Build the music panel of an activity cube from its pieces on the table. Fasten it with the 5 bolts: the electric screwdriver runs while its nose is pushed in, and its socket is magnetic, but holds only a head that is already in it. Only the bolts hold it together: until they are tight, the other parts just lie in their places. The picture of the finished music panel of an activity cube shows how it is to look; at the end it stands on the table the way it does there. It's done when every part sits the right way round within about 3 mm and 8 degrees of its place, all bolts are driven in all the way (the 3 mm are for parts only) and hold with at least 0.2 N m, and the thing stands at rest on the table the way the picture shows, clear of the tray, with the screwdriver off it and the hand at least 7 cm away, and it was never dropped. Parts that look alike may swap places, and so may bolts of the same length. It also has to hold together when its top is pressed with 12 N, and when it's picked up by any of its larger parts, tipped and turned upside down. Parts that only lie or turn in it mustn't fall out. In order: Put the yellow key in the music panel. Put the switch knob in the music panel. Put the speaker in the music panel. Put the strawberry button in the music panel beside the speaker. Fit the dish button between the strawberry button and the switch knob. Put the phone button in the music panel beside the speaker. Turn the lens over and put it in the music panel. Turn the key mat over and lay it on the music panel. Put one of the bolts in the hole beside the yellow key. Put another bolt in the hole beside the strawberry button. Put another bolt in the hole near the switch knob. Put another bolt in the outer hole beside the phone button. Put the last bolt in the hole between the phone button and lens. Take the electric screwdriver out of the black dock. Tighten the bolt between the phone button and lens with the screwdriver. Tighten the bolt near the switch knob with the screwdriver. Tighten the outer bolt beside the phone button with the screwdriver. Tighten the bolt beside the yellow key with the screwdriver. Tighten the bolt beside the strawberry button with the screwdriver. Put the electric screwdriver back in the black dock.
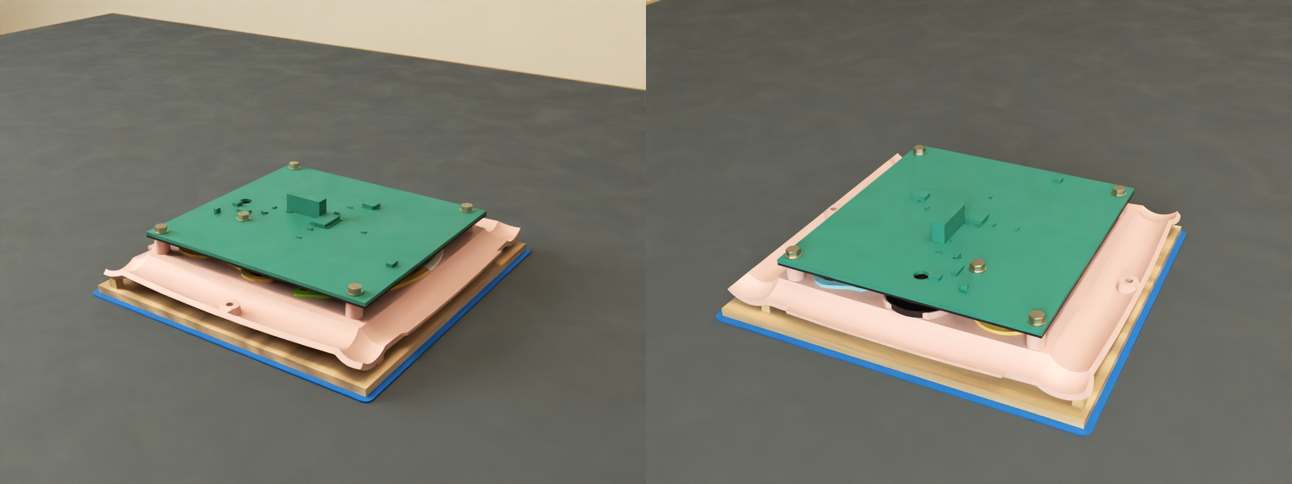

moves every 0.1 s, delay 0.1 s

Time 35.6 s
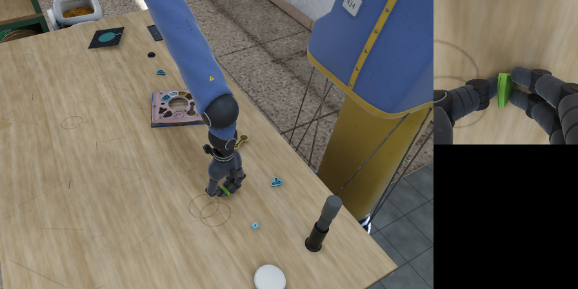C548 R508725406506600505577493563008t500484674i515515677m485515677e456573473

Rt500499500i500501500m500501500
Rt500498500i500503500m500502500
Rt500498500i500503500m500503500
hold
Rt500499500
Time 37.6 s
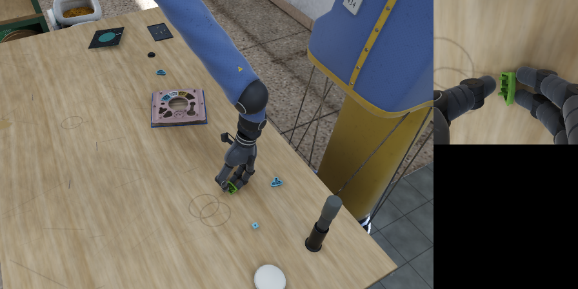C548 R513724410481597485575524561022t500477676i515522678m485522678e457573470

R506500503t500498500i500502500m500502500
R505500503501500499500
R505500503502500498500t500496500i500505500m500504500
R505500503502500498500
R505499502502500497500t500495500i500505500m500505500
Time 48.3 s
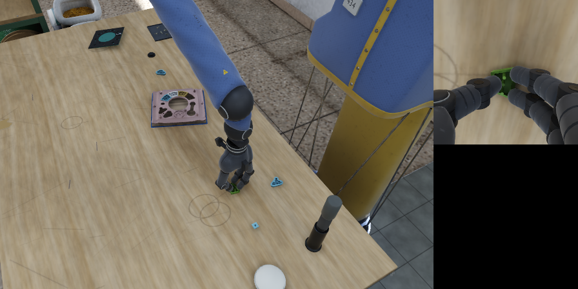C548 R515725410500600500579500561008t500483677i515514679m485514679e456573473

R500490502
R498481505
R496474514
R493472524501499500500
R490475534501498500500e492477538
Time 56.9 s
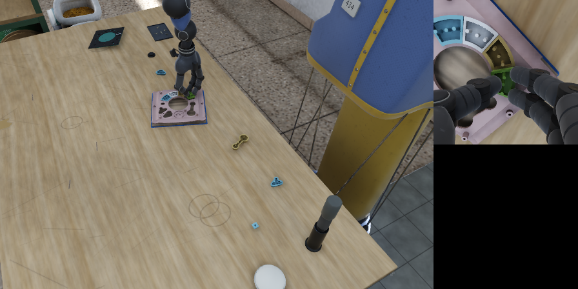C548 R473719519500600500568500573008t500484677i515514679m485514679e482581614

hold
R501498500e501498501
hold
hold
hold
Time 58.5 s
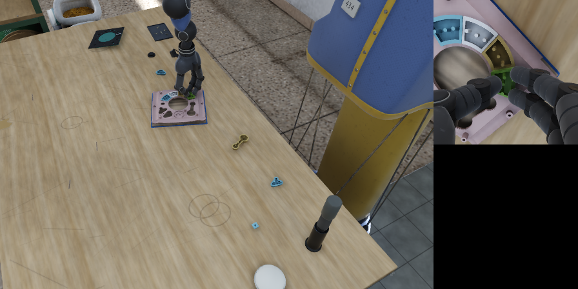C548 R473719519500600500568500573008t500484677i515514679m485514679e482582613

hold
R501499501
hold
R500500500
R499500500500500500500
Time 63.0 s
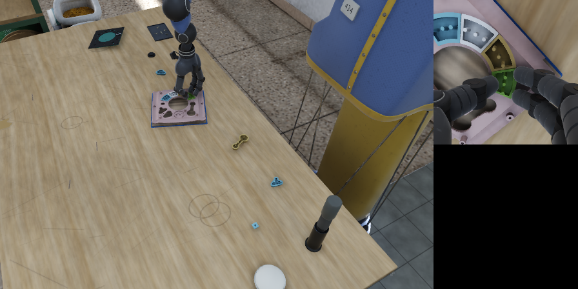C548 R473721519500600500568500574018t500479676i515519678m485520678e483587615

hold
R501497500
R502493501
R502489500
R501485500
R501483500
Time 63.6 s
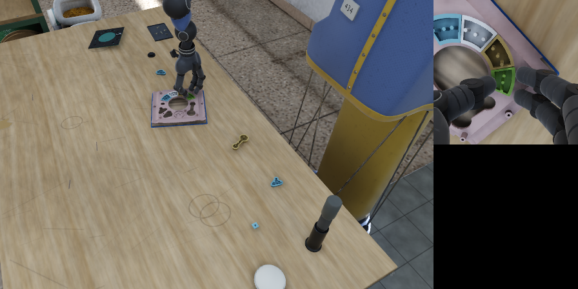C548 R473718519500600500568500574021t500477676i515521678m485521678e484586616

R502484499
R501489499
hold
R501498499
hold
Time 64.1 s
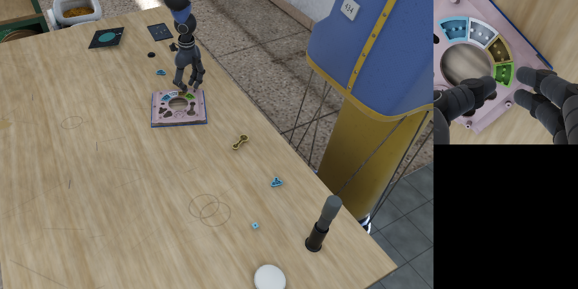C548 R473712519500600500568500574021t500477676i515521678m485521678e485585618

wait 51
Rt500500501m500501501
Rt500489505i500511504m500512504
Rt500466508i500531506m500531506
Rt500446503i500553503m500555502
Rt500444495i500553497m500556496
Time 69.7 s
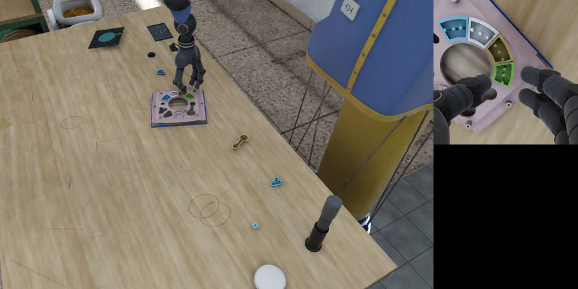C548 R473712519500600500568500574046t500464682i515533682m485533682e485585617

Rt500464493i500536495m500540494
Rt500483495i500521495m500519495
Rt500493498
Rt500497499
hold
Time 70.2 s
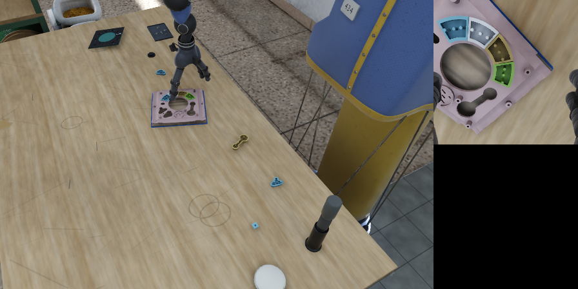C548 R473712519500600500568500574152t500409677i515589679m485590679e485585617

hold
hold
hold
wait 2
R502498496t500502501i500499500m500499500
R505498488500502500500t500508503i500495502m500494502
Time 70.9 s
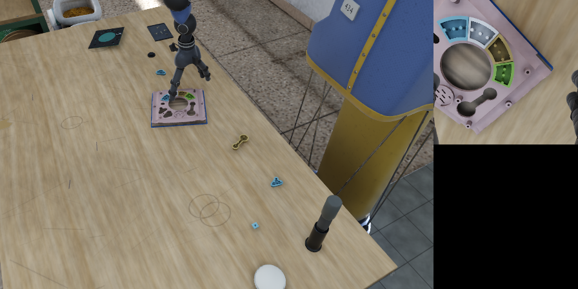C548 R473712519500600500568500574152t500408677i515590679m485590678e485585617

R509498479500503500500t500515505i500489504m500489504
R512499471500504500500t500525506i500481505m500481505e478496474
R515499465500505500500t500522505i500482504m500483504
R518500459500506500500t500522503i500482503m500482503
R519501457500507500500t500510500i500492501m500492501e470500454
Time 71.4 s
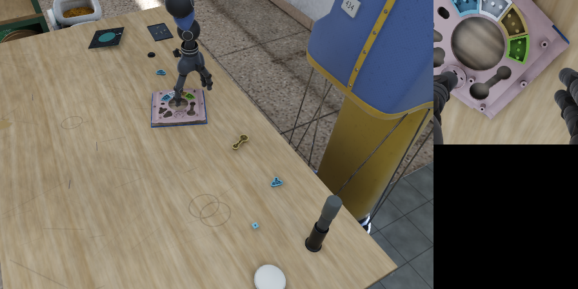C548 R477712507500600500572500569119t500431683i515573683m485573683e474583604

R518499456500507500500t500512499i500490500m500490500
R517498455500507500500t500504497i500496498m500496498
R516498454500507500500t500511496i500490497m500490497e476500448
R516499454499507500500t500506496i500493497m500493497
R516499454499506500500t500515494i500486496m500486496e482501449
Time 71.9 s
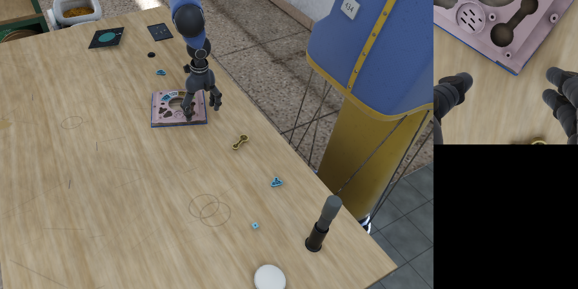C548 R486712484500600501580500560090t500447682i515559683m485560683e458583574

R517499456500506500500t500511495i500488496m500488496
R520501456500507500500t500481497i500511497m500511497
R520501456500507500500t500481500i500511499m500510499e490506449
R519498457499507500500t500484500i500511499m500510499
R520499458499507500500t500501500i500498500m500498500e495504452
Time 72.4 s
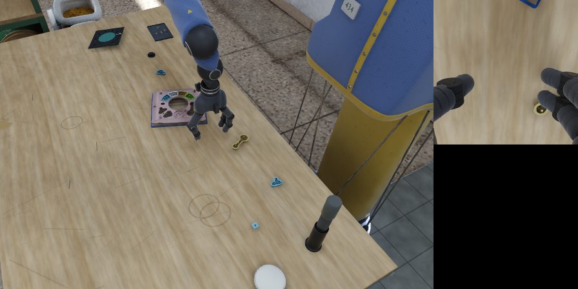C548 R496713457500600501588500547088t500445677i515555679m485555678e449584541

R520502458500506500500
R519499456500506500500t500505500i500495500m500495500
R517497455499507500500t500505500i500495500m500495500e502503453
R517497454499507500500t500505500i500490496m500495500
R518497455500507500500t500505500i500495500m500495500
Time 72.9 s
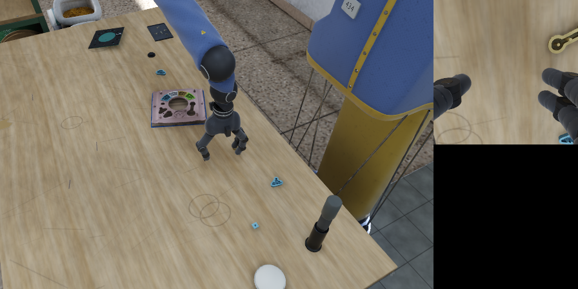C548 R506713433500600501594500535082t500447677i515552678m485552678e447586511

R519497456500507500500t500509492i500492494m500489489e507503455
R519500457499506500500t500509490i500494492m500491491
R519501457499506500500t500507490i500489484m500491487e510504458
R519501458500507500500t500504493i500496493e514488452
R518498457500507500500t500509491i500497492m500496492e516484452
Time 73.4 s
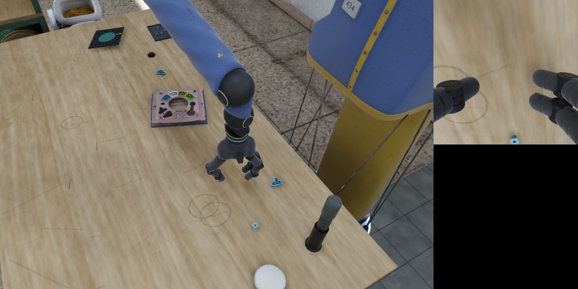C548 R515713408500600501597499523057t500459667i515538668m485539668e452588484

R517498455499507500500t500508493i500496496m500496495
R516500454499507500500t500507496i500490497m500490498
R517502456500506500500t500504499i500496499m500496499e517507462
R516499459499506501500t500504500i500495500m500495500
R515499464499506501500t500504500i500495500m500495500
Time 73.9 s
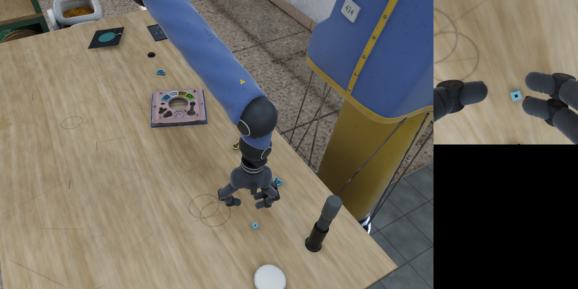C548 R524714386501600501599499510039t500469659i515530660m485530660e462585459

R513499471499505500500t500507500
R511499479499503500500t500504500i500495500m500495500
R508499487i500495500m500495500
R504499494500501500500t500501500
Rt500502500
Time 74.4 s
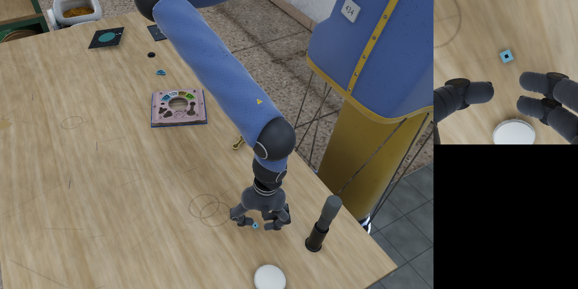C548 R530714369500600501600500502024t500476659i515523660m485523660e468588446

Rt500502499i500497499m500497499
Rt500506496i500494497m500494497
Rt500509495i500492496m500492496
Rt500500501i500502501m500502501
hold
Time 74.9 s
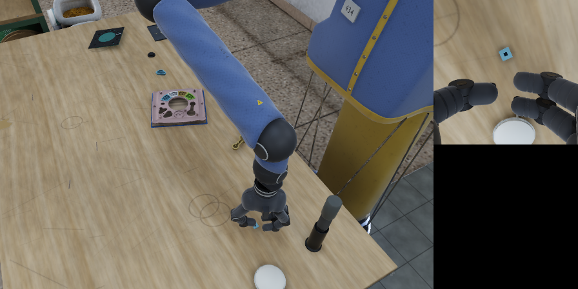C548 R530714368501600501600499501011t500482655i515516658m485516658e469588446

hold
hold
hold
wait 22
R501501500
R502506502
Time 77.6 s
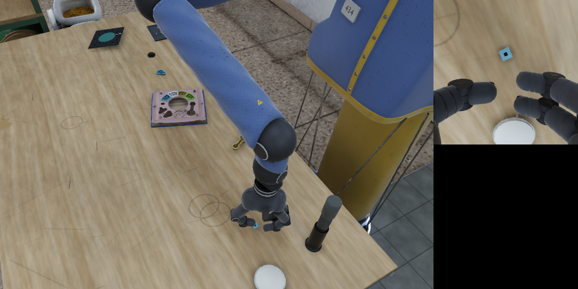C548 R530714368501600501600499501019t500479658i515520660m485520660e469588446

R502513505500499501500
R502517508
R502519510499499500500
R502518508e498511505
R502514506
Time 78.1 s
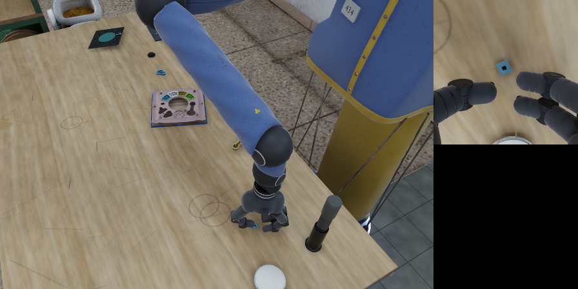C548 R531722372500600500600500502019t500479658i515520660m485520660e468593448

R501511503
R501511502
R499507501
R500506501
hold
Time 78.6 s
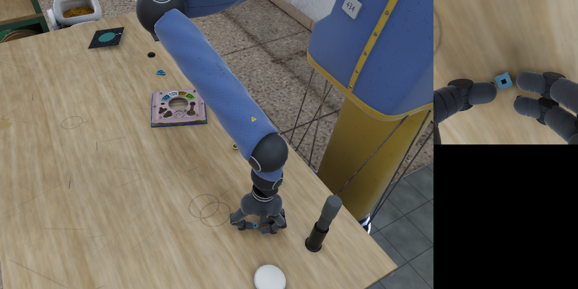C548 R531728374500600500600500502019t500479658i515520660m485520660e468597448

hold
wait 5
R501500499
R500500499
hold
hold
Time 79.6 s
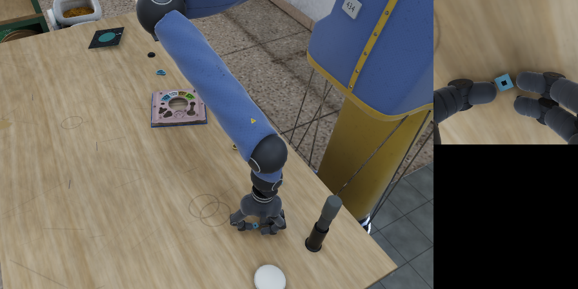C548 R530729374500600500600500502019t500479658i515520660m485520660e468598448

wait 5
Rt500505500i500495500m500495500
hold
Ri500495500m500495500
Rt500503500i500495500m500495500
Rt500503500i500495500m500495500
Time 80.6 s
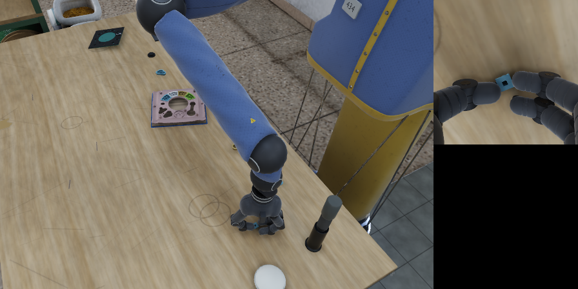C548 R530729374500600500600500502009t500483658i515515660m485515660e468598448

Ri500495500m500495500
Rt500498500i500500499m500495500
Rt500499500i500499499m500498500
Rt500501499i500498499m500500499
Rt500504498i500497499m500499498
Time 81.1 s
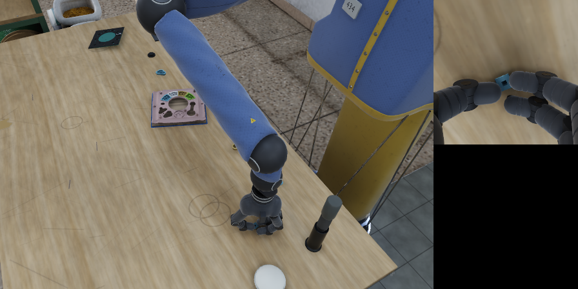C548 R530729374500600500600500502005t500484658i515513660m485509660e468598448

Rm500499499
Rt500502499i500497499
hold
Rt500502499
Ri500497499
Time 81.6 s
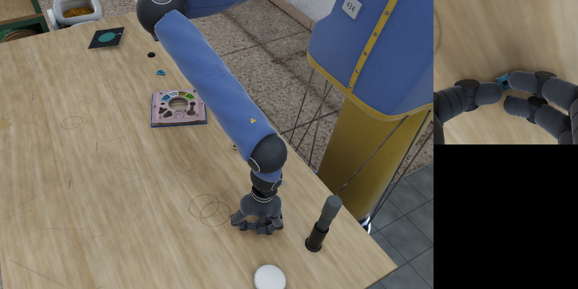C548 R530729374500600500600500502002t500485658i515512660m485509659e468598448

hold
hold
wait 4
R500496500
R499487502
R496478507500501500500
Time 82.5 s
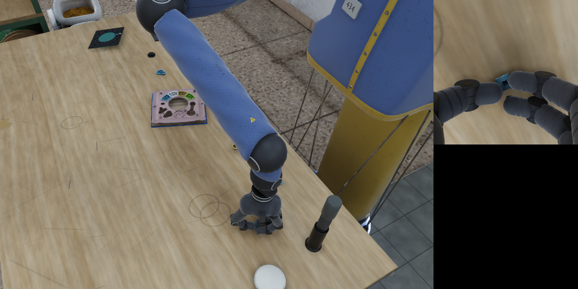C548 R530728374500600500600500502002t500485658i515512660m485509659e468597449

R492473514500502500500
R486473521500503500500
R481478530501504500500
R477485536501504500500e482485538
R475492539501503500500
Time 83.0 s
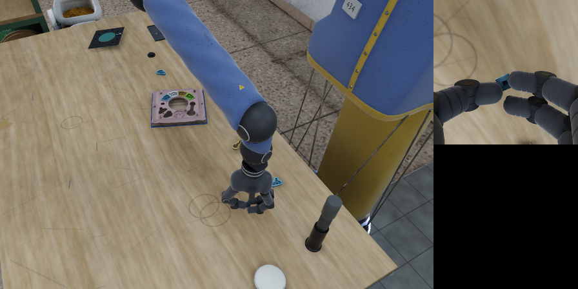C548 R524716384500600500600500498002t500485658i515512660m485509659e461589460

R475496539500503500500
R474498540500503500500i500496499
R474496540501502500500
R476497540501503500500e488493546
R476498540501503500500t500503499
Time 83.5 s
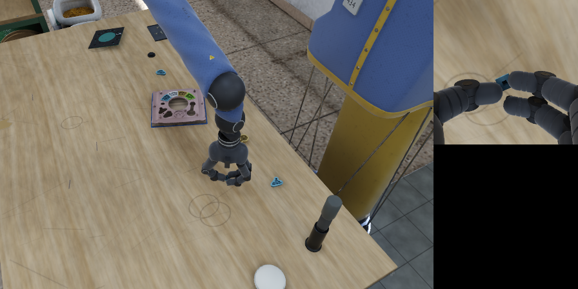C548 R507713408500600500600500492002t500485658i515512660m485509659e451585486

R477499540501503500500
R477499541500503500500
R475500540500503501500i500496498e496497551
R475501540501504501500
R475500540501504500500
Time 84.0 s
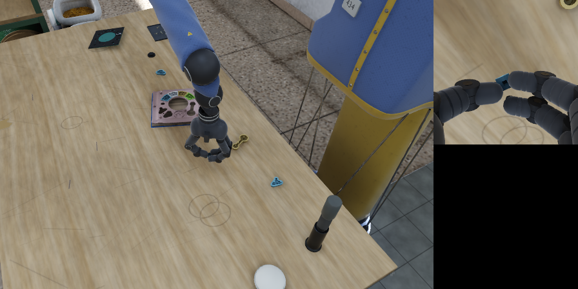C548 R493714431500600500599500485002t500485658i515512660m485509659e447582514

R476499539501503500500e502496552
R477500539501503500500
R477498539501503500500e506497551
R476497540500503500500t500502499
R477499541501503500500e510498551
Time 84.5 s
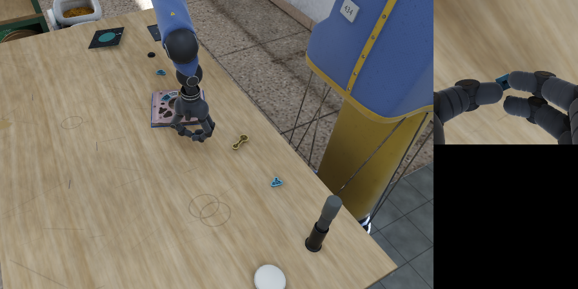C548 R479714454500600500598500479002t500485658i515512660m485509659e449580543

R477499542501503501500i500496497
R477499541501504501500t500503499m500499500e514498549
R476498541500504500500
R475496539500503500500i500496498e516498545
R474495539501503501500
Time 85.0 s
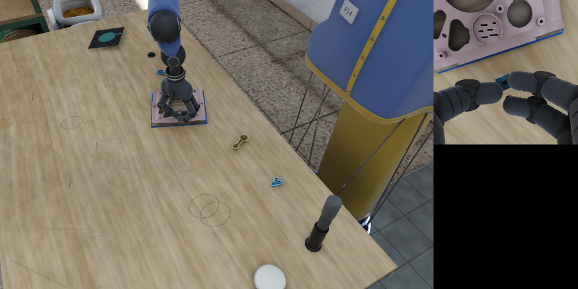C548 R465713477500600500596500473002t500485659i515511660m485508659e457580571

R474499538501503501500
R477504538501503500500e518504536
R478506536501503500500
R482509532500503501500
R485510526500503501500e511505520
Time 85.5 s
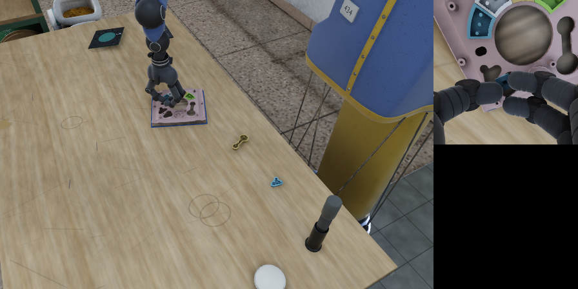C548 R452715498500600500595500467001t500485659i515511660m485508659e466580591

R489510519
R493507510501501501500
R498504504
hold
hold
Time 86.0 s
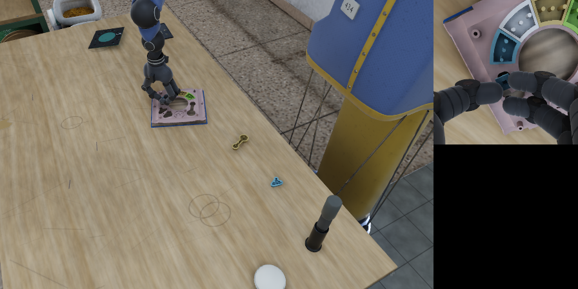C548 R447720506500600501594500465001t500485659i515511660m485508659e469582597

hold
hold
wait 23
R501499500500501500500
R501503499500503500500e501508502
R501505499500503500500
